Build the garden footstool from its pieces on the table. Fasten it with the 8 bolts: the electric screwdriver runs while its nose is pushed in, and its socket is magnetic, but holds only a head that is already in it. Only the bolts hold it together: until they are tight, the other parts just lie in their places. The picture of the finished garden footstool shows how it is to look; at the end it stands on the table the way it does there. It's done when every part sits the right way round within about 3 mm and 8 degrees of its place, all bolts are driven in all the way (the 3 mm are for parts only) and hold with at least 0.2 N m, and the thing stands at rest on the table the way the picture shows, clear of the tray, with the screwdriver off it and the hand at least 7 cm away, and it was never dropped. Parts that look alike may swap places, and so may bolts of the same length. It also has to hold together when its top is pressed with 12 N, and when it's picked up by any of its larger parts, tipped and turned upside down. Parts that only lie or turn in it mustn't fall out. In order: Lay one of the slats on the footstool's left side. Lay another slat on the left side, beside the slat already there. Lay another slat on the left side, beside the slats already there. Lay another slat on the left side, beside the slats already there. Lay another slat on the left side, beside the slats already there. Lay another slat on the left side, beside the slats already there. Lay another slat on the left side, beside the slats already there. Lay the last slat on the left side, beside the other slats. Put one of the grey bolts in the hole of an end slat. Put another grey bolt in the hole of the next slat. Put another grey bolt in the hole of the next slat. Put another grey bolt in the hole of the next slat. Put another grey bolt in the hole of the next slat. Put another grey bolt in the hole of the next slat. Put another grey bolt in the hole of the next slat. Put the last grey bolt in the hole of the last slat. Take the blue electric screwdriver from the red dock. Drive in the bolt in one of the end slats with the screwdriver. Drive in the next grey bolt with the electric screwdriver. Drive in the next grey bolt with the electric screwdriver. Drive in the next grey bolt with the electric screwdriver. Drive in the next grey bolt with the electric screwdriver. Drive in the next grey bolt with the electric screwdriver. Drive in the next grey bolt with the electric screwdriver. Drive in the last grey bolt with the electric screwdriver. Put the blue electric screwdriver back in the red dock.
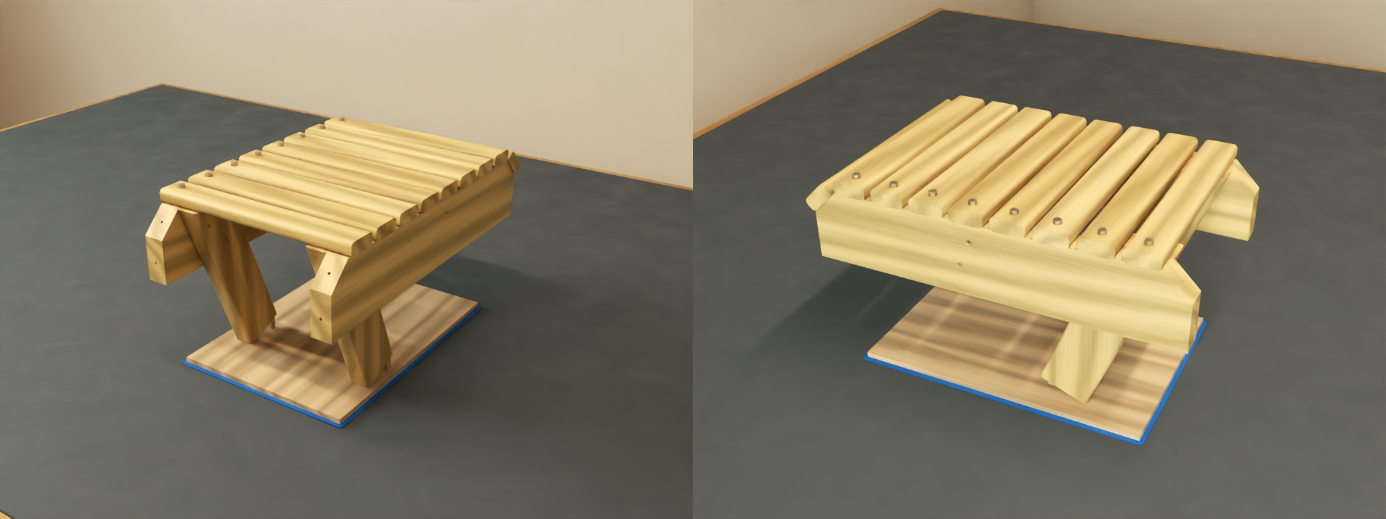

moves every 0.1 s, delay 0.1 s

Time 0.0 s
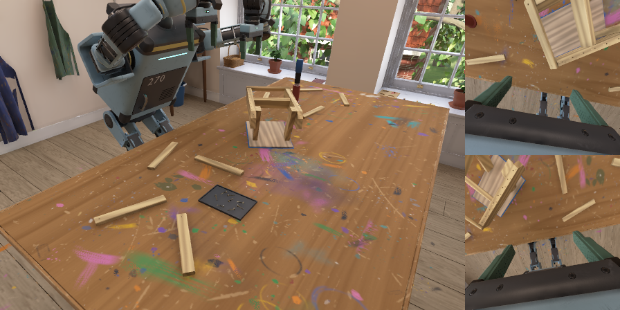C530 R476553522500600500442500418110e425534475 L522572583500600499442499418110e536552651

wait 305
R500500499
R504502493e496498499
R508506485e491495497
R510511473e484493493
R509516463e478494490
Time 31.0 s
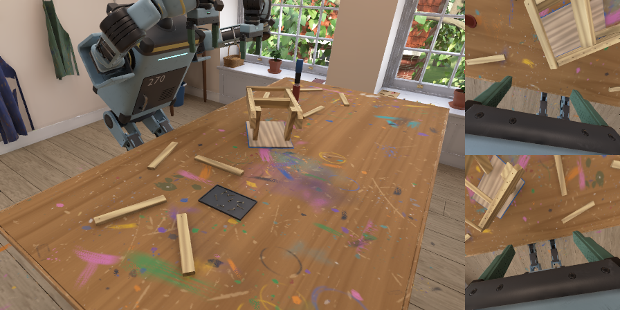C530 R478554517500600500443500418110e421532474 L522572584500600499442499418110e536552651

R498523459e474504484
R485526460
R475526465
R469525470
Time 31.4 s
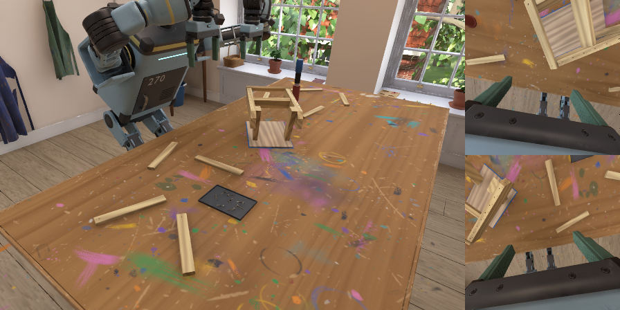C530 R476564500500600500442501418110e409537465 L522572583500600499442499418110e536552651

R466522476e461516483
R467519482
R473514488
R480510492
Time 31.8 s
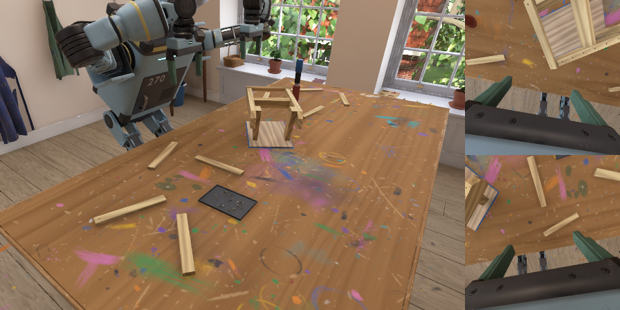C530 R462574490501600500442501418110e393544459 L521572583500600499442499418110e536552650

R489505496
hold
R500500500
hold
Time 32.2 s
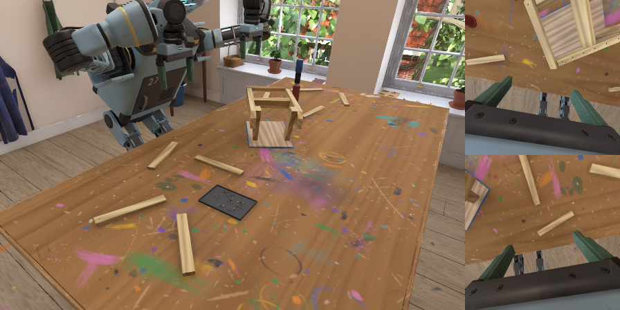C530 R458576489501600500442500418110e390545458 L522572583500600499442499418110e536552650

hold
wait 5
L501500500500500500460
L508503501500497500460e499497506
L518507503500493500460e497495512
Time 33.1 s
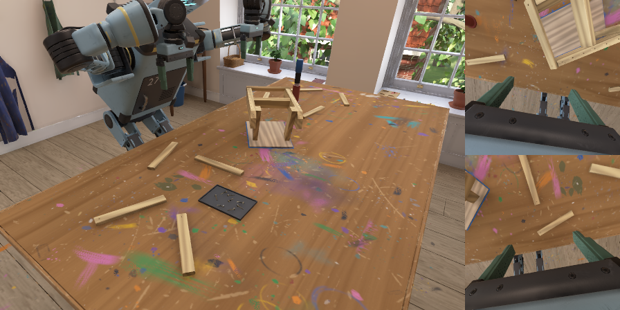C530 R458576489500600500442500418110e391545458 L523572583500600499444500417089e536552651

Re500500500 L529513504500489500463e496492518
L538518505500484500500e495491519
L543520505500480500500e494490518
L545525506500477500500
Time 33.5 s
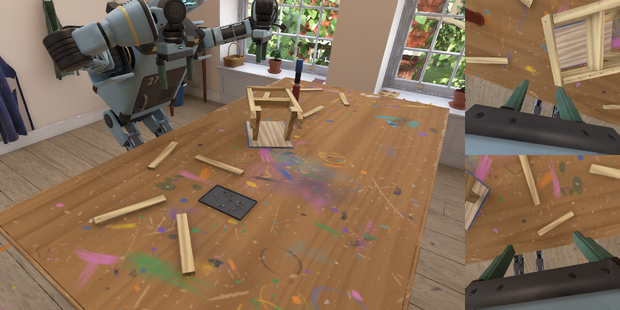C530 R458576489500600500442500418110e391545458 L538580586499600500464500407052e534548659

L547525506500475499500e500507506
L547526507500473499500
L546527506500472499500
L545528505500472499500
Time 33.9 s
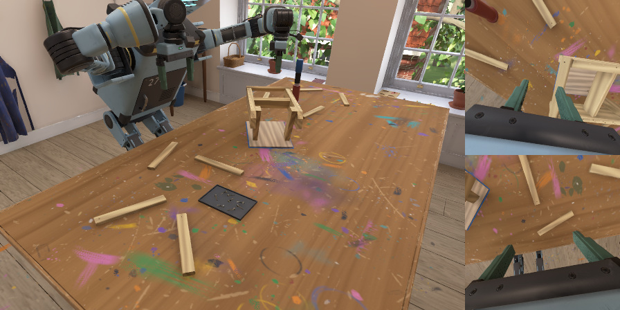C530 R458576489501600500442500418110e391545458 L558591588500600500503500400052e534552660

L543530505500473499500
L542532505500473500500
L542532504500473500500e504510487
L542533503500475499500
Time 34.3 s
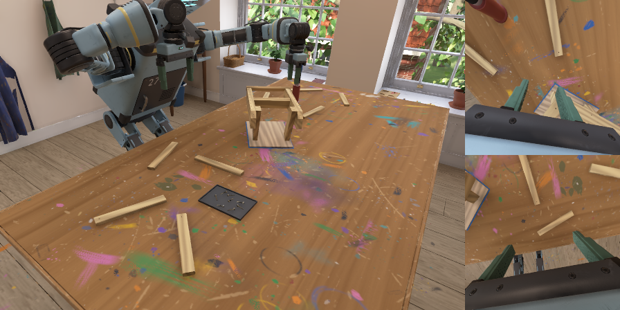C530 R458576489500600500442500418110e391545458 L577604591499600500542500409052e536557655

L540533502500477499500
L537533502500479499500
L532527502500484499500
L525522502500488499500
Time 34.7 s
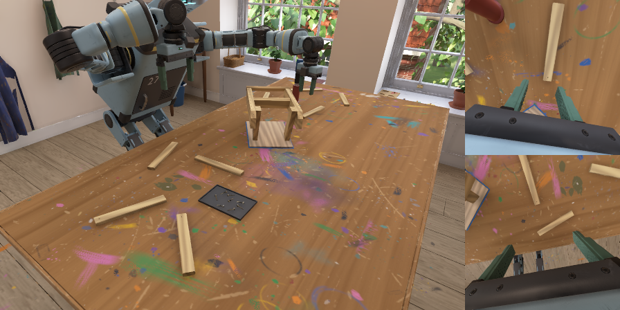C530 R458576489500600500442500418110e390545458 L593617592500600500567500426052e538563645

L514512501500493499500
L505504499
hold
hold
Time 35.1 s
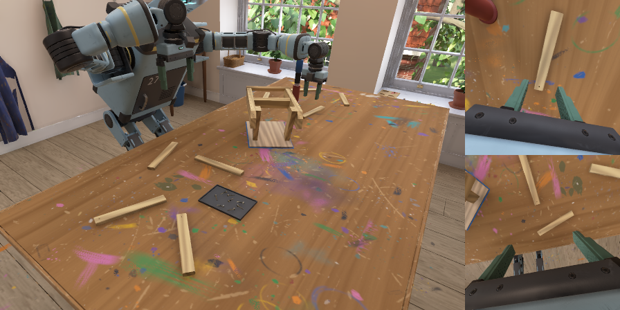C530 R458576489501600500442500418110e390545458 L597620592500600500572500430052e538564642

hold
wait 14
L501504501
L503512502499500500500
L504520504
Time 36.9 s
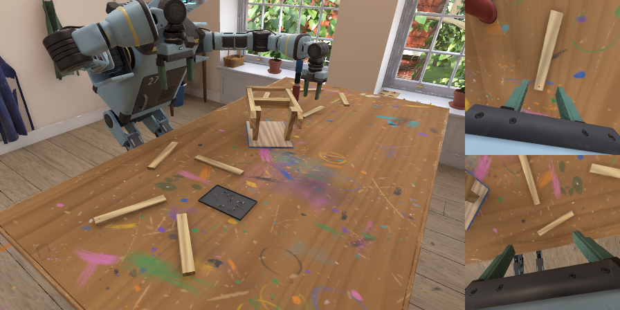C530 R458576489501600500442500418110e390545458 L597621593500600500572499430052e538565642

L505526505
L505527506
L505526505
L504521503
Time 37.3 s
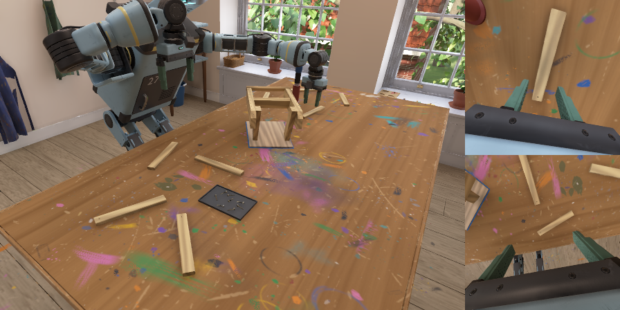C530 R458576489501600500442500418110e390545458 L599632595500600499572499430052e538571641

L502516502
L501511501
L501509501
L501507500
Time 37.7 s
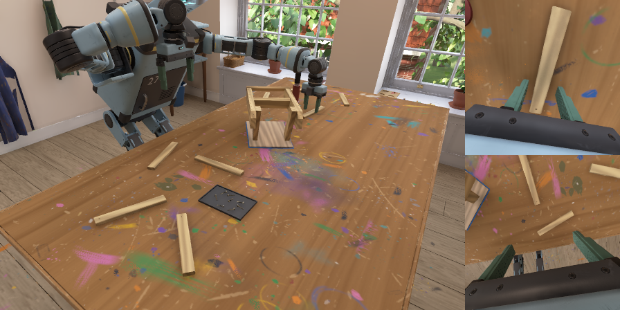C530 R458576489501600500442500418110e390545458 L600639596500600499572499431052e538574640

L501505500
L500503500
L500502500
hold
